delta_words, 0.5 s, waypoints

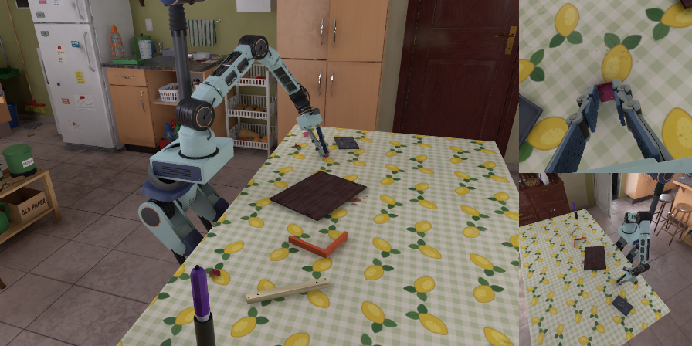R 269 700 1673, 39 81 -43, -74 0 -67, 22. Base. Camera 726, -1 43 90, 100 3 0

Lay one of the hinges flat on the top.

R left 1 up 118 near 38 tipaway 24 cw 16 tipleft 2 close 22
